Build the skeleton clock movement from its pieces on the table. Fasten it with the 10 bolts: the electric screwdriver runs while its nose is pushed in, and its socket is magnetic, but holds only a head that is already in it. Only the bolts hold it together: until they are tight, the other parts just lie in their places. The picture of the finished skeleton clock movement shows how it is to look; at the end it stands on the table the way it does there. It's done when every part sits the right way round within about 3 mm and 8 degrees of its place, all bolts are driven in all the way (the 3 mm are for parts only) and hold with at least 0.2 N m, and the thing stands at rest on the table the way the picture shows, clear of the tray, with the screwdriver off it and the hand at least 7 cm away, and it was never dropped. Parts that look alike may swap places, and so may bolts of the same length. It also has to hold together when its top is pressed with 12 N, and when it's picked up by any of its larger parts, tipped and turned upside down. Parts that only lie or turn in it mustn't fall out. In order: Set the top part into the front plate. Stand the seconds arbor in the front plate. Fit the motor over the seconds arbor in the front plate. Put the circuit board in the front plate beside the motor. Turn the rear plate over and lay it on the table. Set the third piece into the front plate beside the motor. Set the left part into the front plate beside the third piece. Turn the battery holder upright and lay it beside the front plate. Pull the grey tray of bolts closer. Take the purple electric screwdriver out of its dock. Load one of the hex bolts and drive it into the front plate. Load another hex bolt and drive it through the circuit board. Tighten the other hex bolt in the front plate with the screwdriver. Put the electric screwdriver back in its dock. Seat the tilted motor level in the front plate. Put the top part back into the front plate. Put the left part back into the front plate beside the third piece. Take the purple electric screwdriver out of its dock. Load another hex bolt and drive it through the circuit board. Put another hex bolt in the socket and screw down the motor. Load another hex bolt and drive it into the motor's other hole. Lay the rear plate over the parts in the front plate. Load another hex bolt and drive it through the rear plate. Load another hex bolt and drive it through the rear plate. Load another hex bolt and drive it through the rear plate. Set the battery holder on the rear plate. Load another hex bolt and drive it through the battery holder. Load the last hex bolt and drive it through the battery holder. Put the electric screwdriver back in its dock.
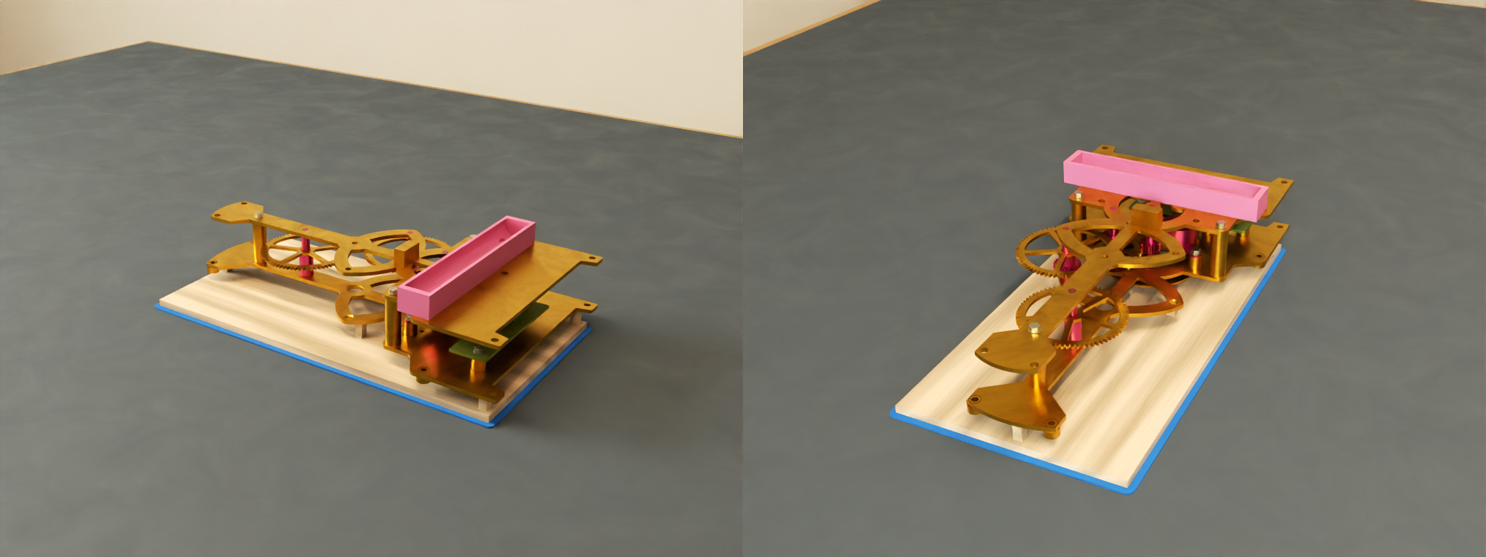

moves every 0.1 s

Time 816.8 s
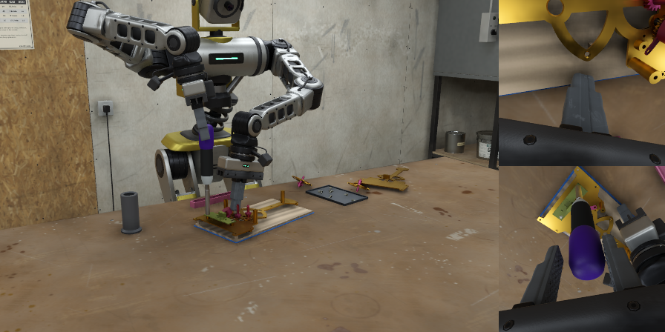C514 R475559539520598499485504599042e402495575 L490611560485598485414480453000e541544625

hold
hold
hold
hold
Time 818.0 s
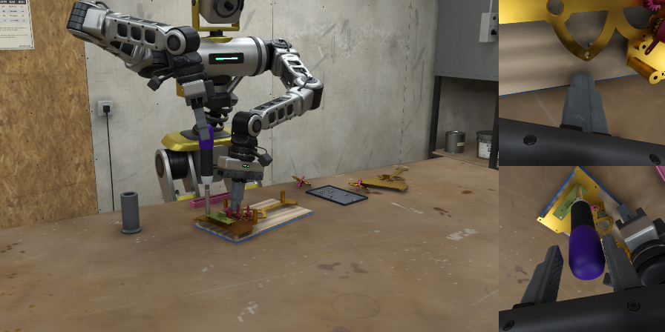C514 R475559539520598499485504599042e402495575 L490611560485598485414480453000e541544625

hold
hold
hold
hold
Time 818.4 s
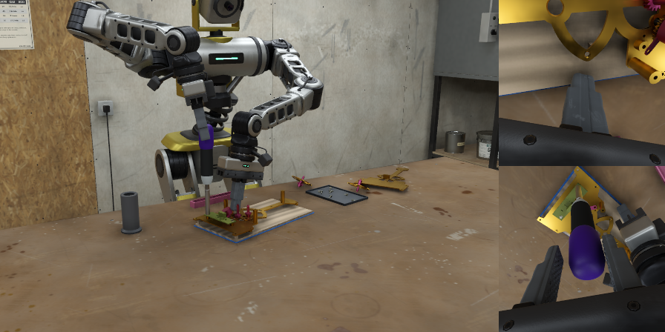C514 R475559539520598499485504599042e402495575 L490611560485598485414480453000e541544625

hold
hold
hold
R500501499500500500505
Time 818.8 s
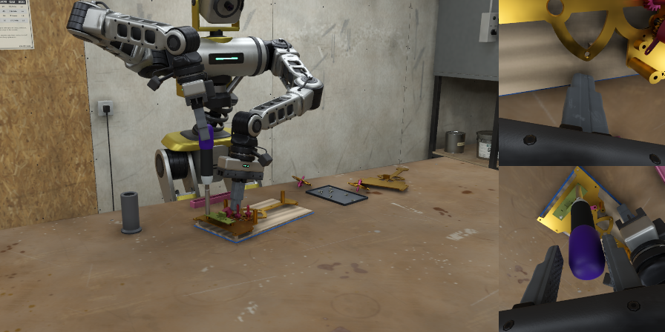C514 R475559539520598499485504599042e402495575 L490611560485598485414480453000e541544625

R500503500500500502500
R500506500499500504497
R501509500498500507500
R502512500498500508500
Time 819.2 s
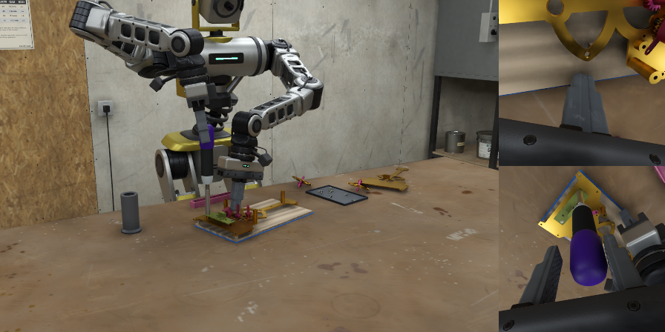C514 R475562539515599497485505599044e405494574 L490611560486598485414480453000e541544625

R502512500498500508500
R501510500497500508500
R500508500498500507500
R500506500499500505500e507502498
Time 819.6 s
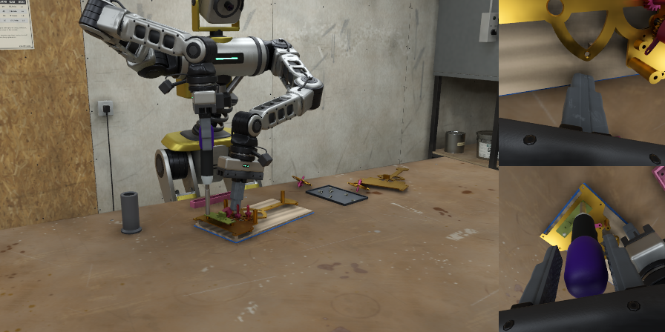C514 R475566539504600494485507599044e411493573 L490611560485598485414480453000e541544625

R500505499499500503500
R500504500499500502500e502506498
R500502500
hold
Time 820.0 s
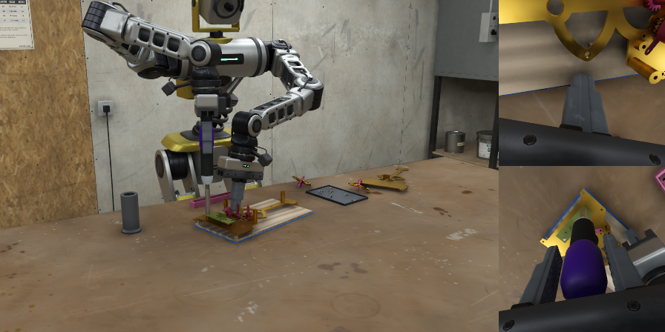C514 R475567539500600493484507599044e412495572 L490611560485598485414480453000e541545625

R500500499500500500460
R501500499500500500460
R501500500500500500460
R500501500
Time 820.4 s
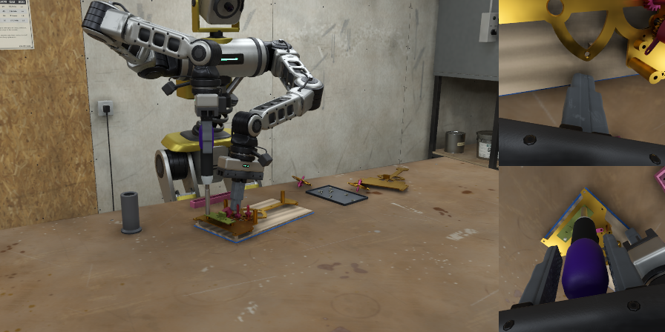C514 R476567539500600493484507599044e412495572 L490611560485598485414480453000e541545625

hold
R500501499500500500465
hold
R500500498
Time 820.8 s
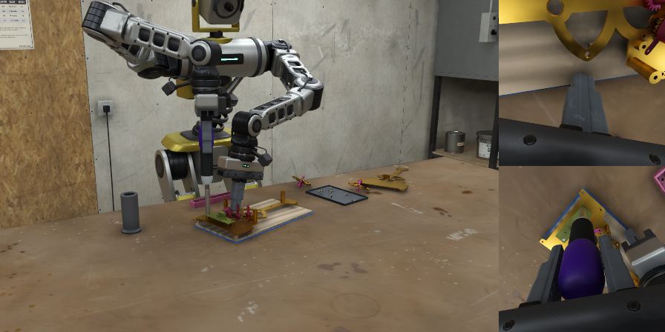C514 R475567539499600493484506599034e412495572 L490611560485598485414480453000e541545625

hold
hold
R501500498499500500500
hold
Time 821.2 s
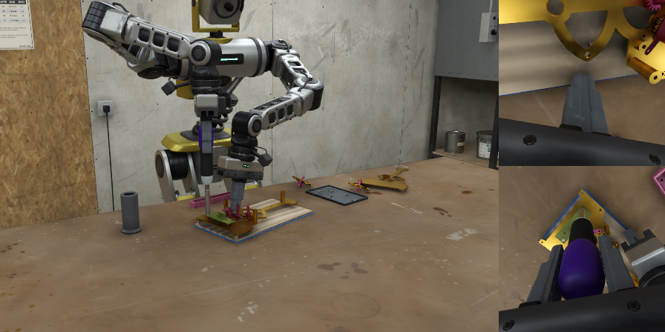C514 R475567539499600494484506599034e412495572 L490611560485598485414480453000e541545625

hold
hold
hold
hold
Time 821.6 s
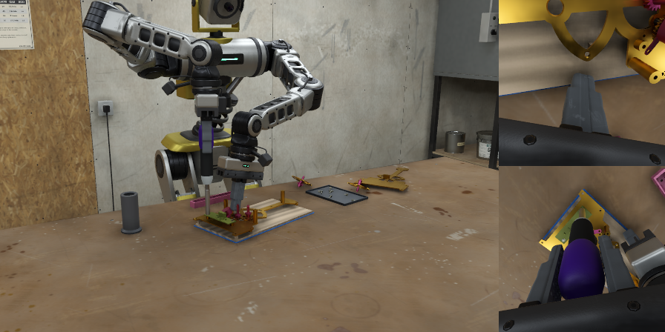C514 R475567539499600494484506599034e413495572 L490611560485598485414480453000e541545625

R501501499
R501500499
hold
hold
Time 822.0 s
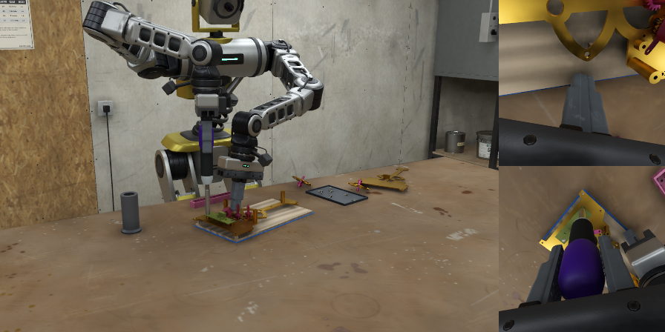C514 R475567539498600494484506599034e413495572 L490611560485598485414480453000e541545625

hold
hold
R501500498
hold
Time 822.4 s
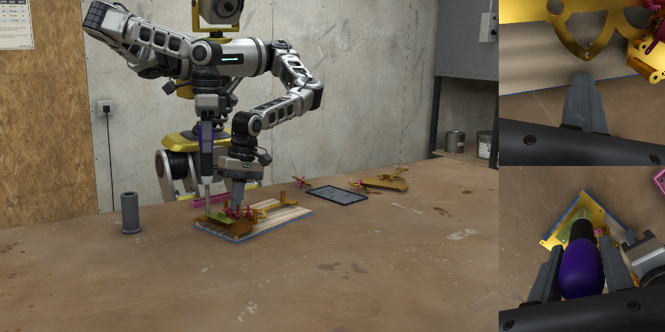C514 R475567539498600494484506599034e413495572 L490611560485598485414480453000e541545625

hold
hold
hold
hold
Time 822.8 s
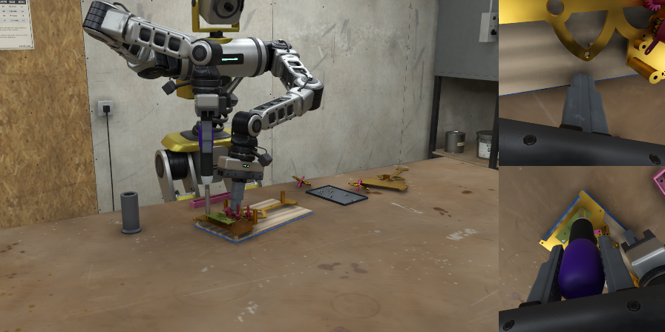C514 R475567539498600494484506599034e413495572 L490611560485598485414480453000e541545625

hold
hold
hold
hold
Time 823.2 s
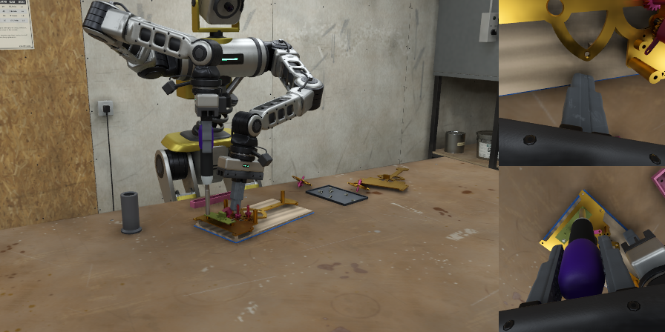C514 R475567539498600494484506599034e413495572 L490611560485598485414480453000e541545625

hold
hold
hold
hold
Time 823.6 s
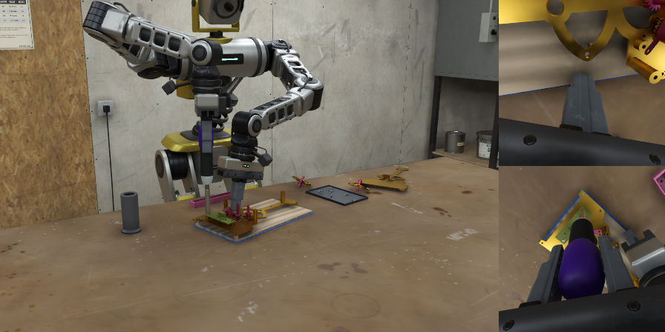C514 R475567539498600494484506599034e413495572 L490611560485598485414480453000e541545625

hold
hold
hold
hold
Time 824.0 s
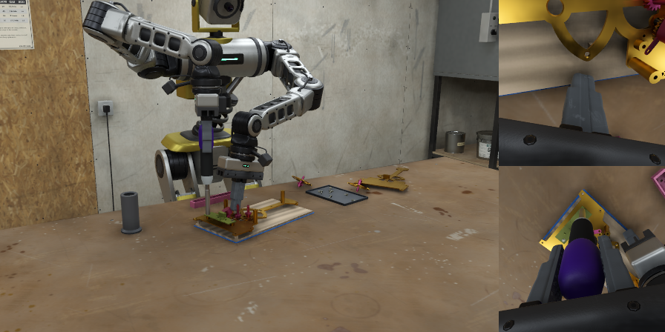C514 R475567539498600494484506599034e413495572 L490611560485598485414480453000e541545625

hold
hold
hold
hold
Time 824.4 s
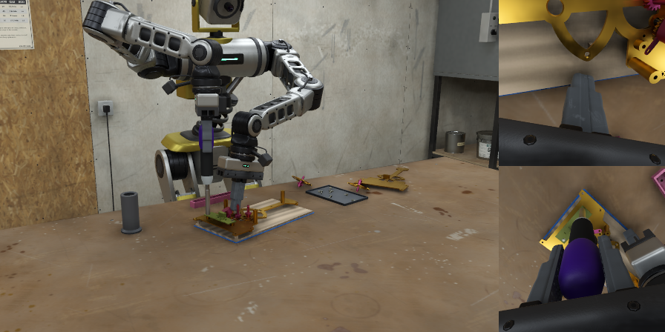C514 R475567539498600493484506599033e413495572 L490611560485598485414480453000e541545625

hold
hold
hold
hold
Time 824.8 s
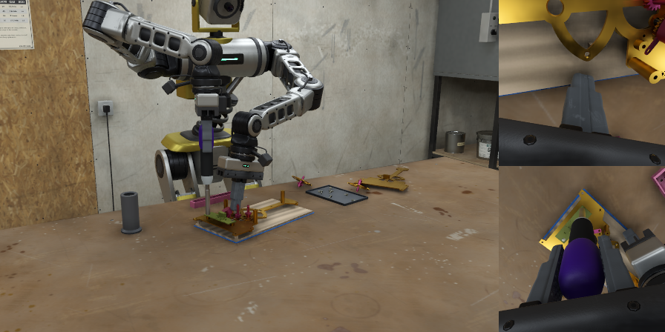C514 R475567539499600494484506599034e413495572 L490611560485598485414480453000e541545625

hold
hold
hold
hold
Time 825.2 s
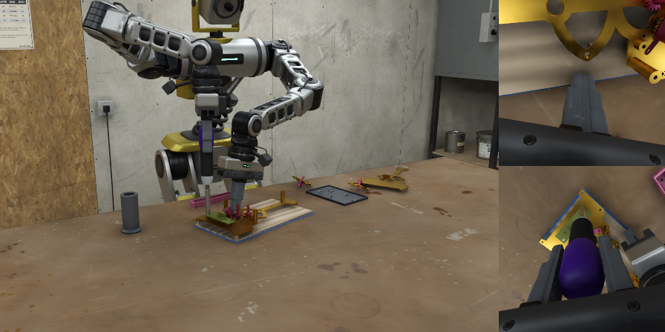C514 R475567539499600494484506599033e413495572 L490611560485598485414480453000e541545625

hold
hold
hold
R500502498
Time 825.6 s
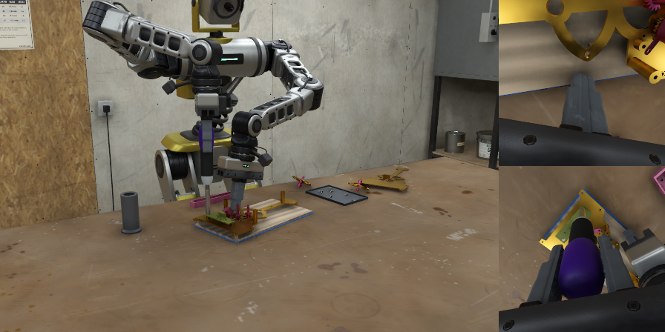C514 R475567539499600494484506599034e413495572 L490611560485598485414480453000e541545625

hold
hold
hold
hold
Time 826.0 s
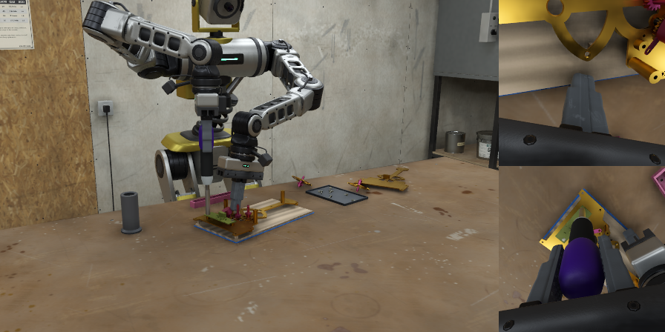C514 R475567539499600494484506599034e413495572 L490611560485598485414480453000e541545625

hold
hold
L501505500
L501506500
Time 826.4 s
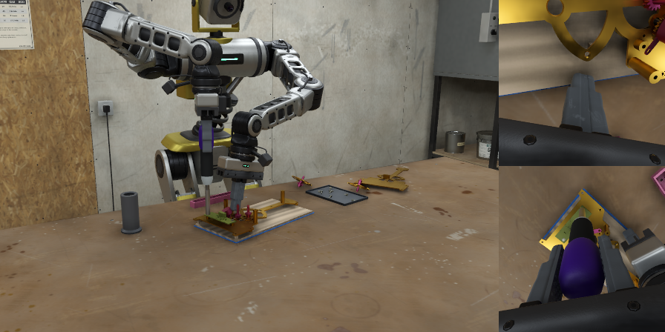C514 R475567539499600494484506599034e412495572 L490611560485598485414480453000e541545625

hold
hold
hold
hold
